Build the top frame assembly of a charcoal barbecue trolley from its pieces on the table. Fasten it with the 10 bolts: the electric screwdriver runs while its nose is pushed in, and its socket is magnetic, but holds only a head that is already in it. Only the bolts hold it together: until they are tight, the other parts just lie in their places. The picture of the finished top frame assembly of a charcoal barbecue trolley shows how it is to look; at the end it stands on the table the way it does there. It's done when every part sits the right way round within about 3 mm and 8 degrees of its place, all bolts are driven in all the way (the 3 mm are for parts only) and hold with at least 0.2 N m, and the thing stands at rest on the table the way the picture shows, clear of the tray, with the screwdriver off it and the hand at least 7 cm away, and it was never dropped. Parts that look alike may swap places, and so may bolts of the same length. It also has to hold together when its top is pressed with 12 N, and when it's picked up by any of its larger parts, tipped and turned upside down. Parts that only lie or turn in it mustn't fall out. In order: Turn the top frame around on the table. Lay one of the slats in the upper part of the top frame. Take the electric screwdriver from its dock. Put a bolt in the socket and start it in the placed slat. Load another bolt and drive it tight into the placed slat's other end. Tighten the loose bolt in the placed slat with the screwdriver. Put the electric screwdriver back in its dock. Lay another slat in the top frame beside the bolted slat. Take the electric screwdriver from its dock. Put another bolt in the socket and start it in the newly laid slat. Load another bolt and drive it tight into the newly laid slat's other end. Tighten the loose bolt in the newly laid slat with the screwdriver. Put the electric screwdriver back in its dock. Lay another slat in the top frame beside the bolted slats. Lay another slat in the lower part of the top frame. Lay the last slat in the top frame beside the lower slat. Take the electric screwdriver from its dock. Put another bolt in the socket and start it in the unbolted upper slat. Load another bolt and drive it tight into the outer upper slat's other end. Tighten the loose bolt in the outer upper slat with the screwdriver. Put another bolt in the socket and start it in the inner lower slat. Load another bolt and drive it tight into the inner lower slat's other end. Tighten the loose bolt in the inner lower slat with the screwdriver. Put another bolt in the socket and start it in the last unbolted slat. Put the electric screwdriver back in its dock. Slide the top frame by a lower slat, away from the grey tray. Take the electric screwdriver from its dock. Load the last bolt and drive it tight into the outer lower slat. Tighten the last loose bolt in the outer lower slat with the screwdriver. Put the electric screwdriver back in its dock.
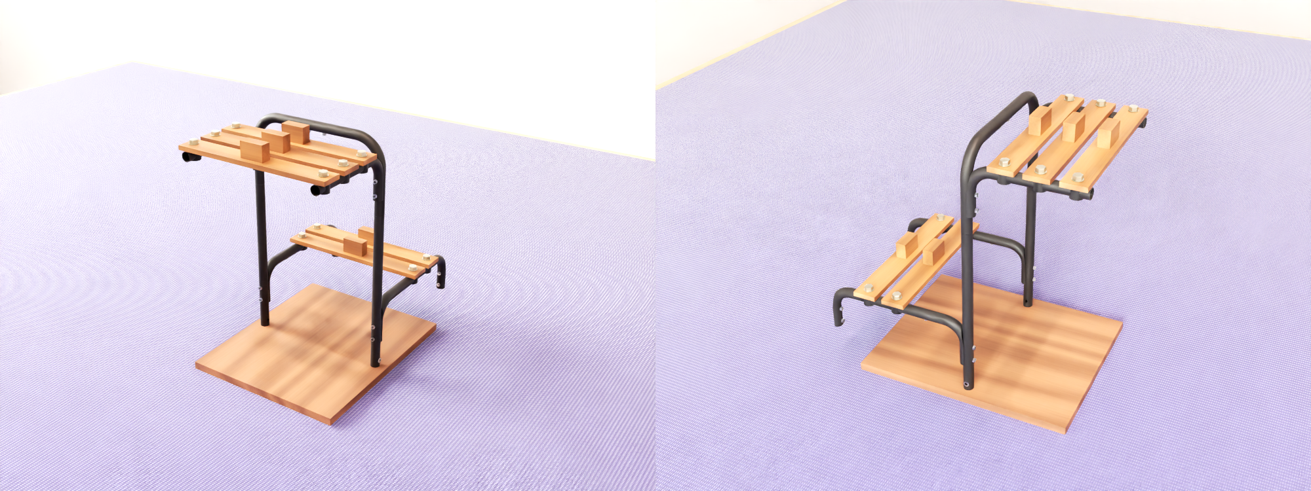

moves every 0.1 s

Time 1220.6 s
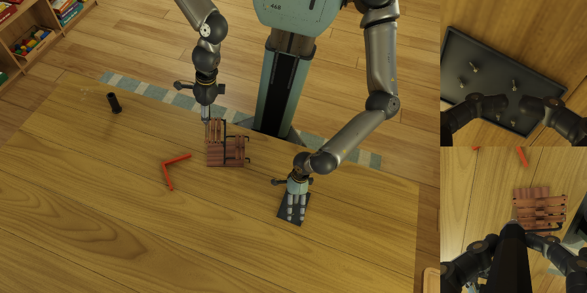C558 R490697406495600498502502600021t500478644i523577645m500517645r477578645e458598467 L571776365500600493502507600009t500514629i523397629m500488631r477398629e633688407

hold
hold
hold
hold
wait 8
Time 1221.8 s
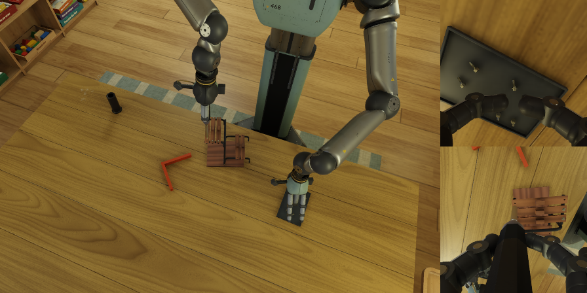C558 R490697406495600498502502600021t500478644i523577645m500517645r477578645e458598467 L571776365500600493502507600009t500514629i523397629m500488631r477398629e633688407

hold
hold
R500500501
R501502501
R501505502
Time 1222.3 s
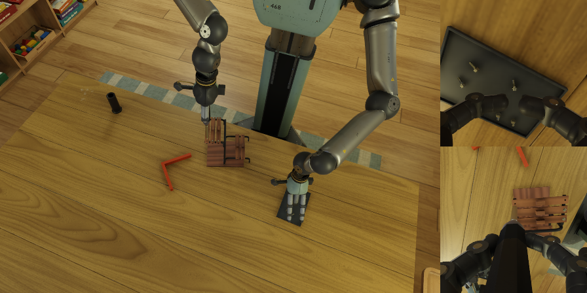C558 R490698406495600498502502600021t500478644i523577645m500517645r477578645e458598467 L571776365500600493502507600009t500514629i523397629m500488631r477398629e633688407

R501506502
R500505502
R500503501
hold
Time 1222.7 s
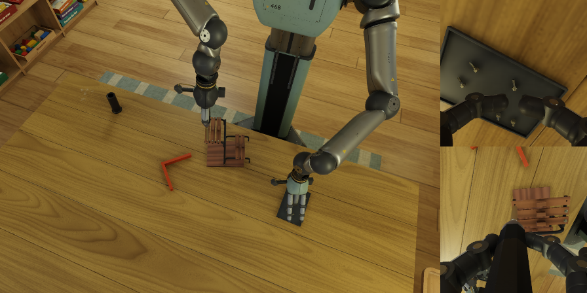C558 R490700406495600498502502600021t500478644i523577645m500517645r477578645e458600466 L571776365500600493502507600009t500514629i523397629m500488631r477398629e633688407

hold
hold
hold
hold
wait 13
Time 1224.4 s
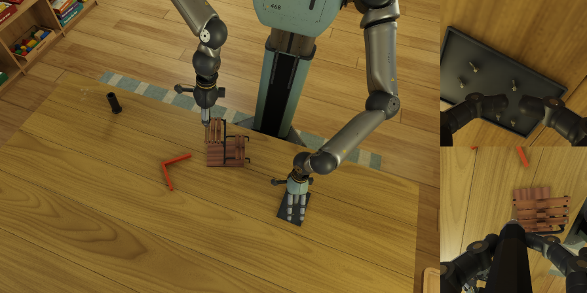C558 R490700406495600498502502600021t500478644i523577645m500517645r477578645e458600466 L571776365500600493502507600009t500514629i523397629m500488631r477398629e633688407

hold
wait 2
R501499501
R500500501
R500501502
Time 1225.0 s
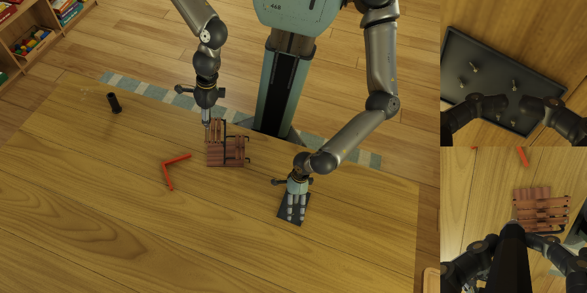C558 R490701406495600498502502600021t500478644i523577645m500517645r477578645e458600466 L571776365500600493502507600009t500514629i523397629m500488631r477398629e633688407

hold
R501500502
hold
R500500501
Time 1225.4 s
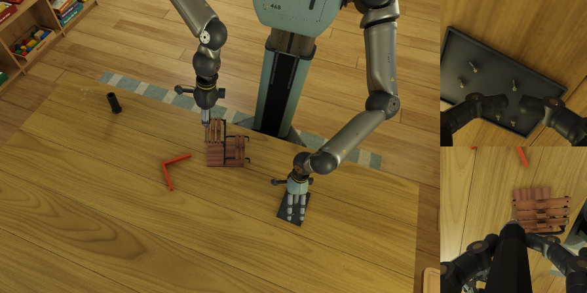C558 R490701406495600498502502600021t500478644i523577645m500517645r477578645e458600466 L571776365500600493502507600009t500514629i523397629m500488631r477398629e633688407

R500500501
R500500501
R500498502
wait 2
R501499501
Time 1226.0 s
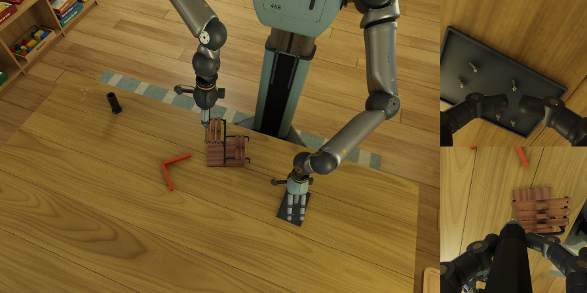C558 R490701406495600498502502600021t500478644i523577645m500517645r477578645e458600466 L571776365500600493502507600009t500514629i523397629m500488631r477398629e633688407

hold
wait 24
R500498501
R500497501
R500496501
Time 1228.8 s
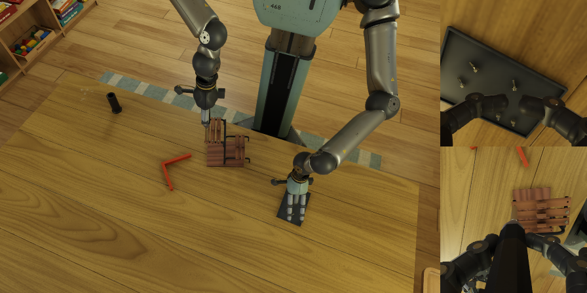C558 R490701406495600498502502600021t500478644i523577645m500517645r477578645e458600466 L571776365500600493502507600009t500514629i523397629m500488631r477398629e633688407

R500495501
hold
hold
R501498501
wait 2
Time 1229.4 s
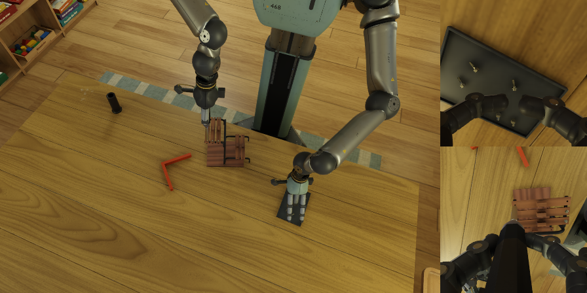C558 R490700406495600498502502600021t500478644i523577645m500517645r477578645e458600466 L571776365500600493502507600009t500514629i523397629m500488631r477398629e633688407

R500498501
hold
hold
hold
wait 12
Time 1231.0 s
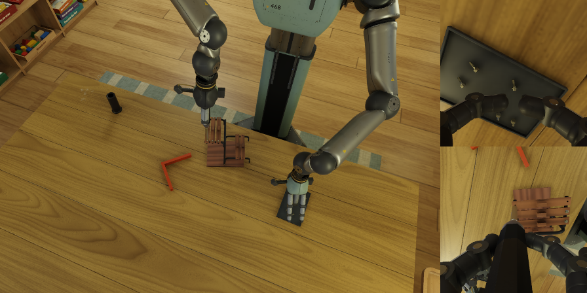C558 R490700405495600498502502600021t500478644i523577645m500517645r477578645e458600466 L571776365500600493502507600009t500514629i523397629m500488631r477398629e633688407

hold
hold
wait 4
R501499501
R501500501
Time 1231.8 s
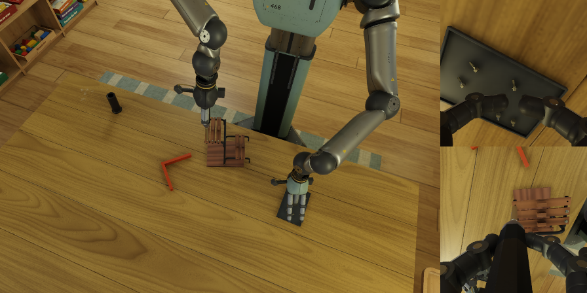C558 R490700405495600498502502600021t500478644i523577645m500517645r477578645e458600466 L571776365500600493502507600009t500514629i523397629m500488631r477398629e633688407

hold
R500500502
R500500502
R500500502
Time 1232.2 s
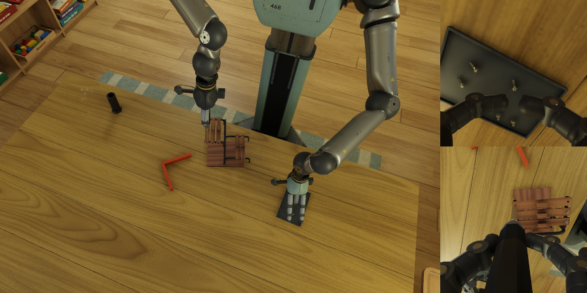C558 R490701405495600498502502600021t500478644i523577645m500517645r477578645e458600466 L571776365500600493502507600009t500514629i523397629m500488631r477398629e633688407

hold
R501500501
R501500501
R500498502
R500498502
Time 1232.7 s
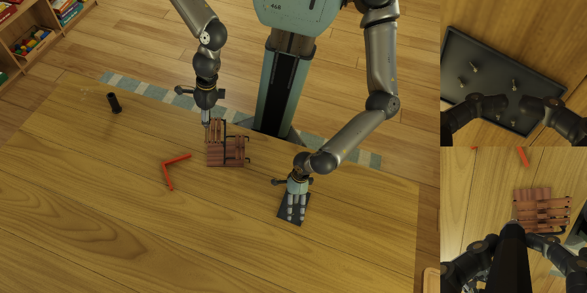C558 R490701406495600498502502600021t500478644i523577645m500517645r477578645e458601466 L571776365500600493502507600009t500514629i523397629m500488631r477398629e633688407

hold
hold
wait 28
R500497502
R500495503
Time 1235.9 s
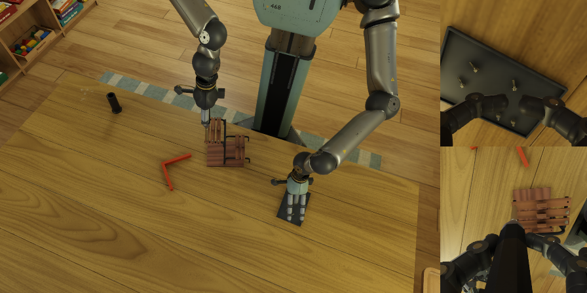C558 R490701406495600498502502600021t500478644i523577645m500517645r477578645e458600466 L571776365500600493502507600009t500514629i523397629m500488631r477398629e633688407

R500495503
hold
hold
hold
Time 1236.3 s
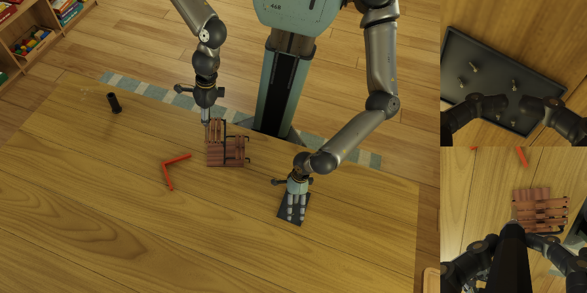C558 R490700406495600498502502600021t500478644i523577645m500517645r477578645e458600467 L571776365500600493502507600009t500514629i523397629m500488631r477398629e633688407

hold
hold
hold
hold
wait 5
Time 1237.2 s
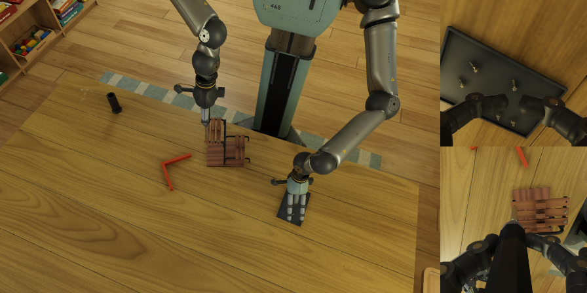C558 R490700406495600498502502600021t500478644i523577645m500517645r477578645e458600467 L571776365500600493502507600009t500514629i523397629m500488631r477398629e633688407

hold
hold
hold
hold
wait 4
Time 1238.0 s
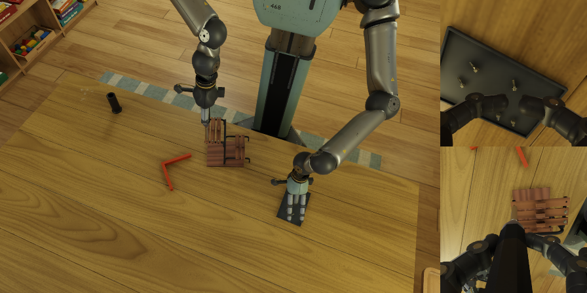C558 R490700406495600498502502600021t500478644i523577645m500517645r477578645e458600467 L571776365500600493502507600009t500514629i523397629m500488631r477398629e633688407

R501499502
R501500502
hold
R500500501
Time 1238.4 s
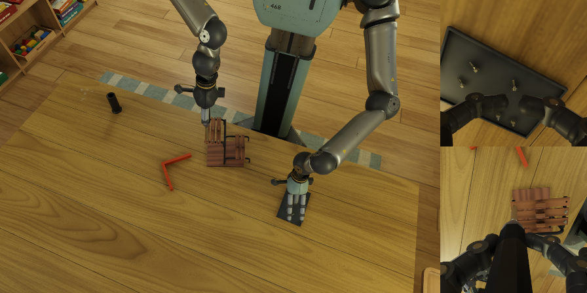C558 R490701406495600498502502600021t500478644i523577645m500517645r477578645e458600467 L571776365500600493502507600009t500514629i523397629m500488631r477398629e633688407

hold
R501500502
R501500502
R501500501
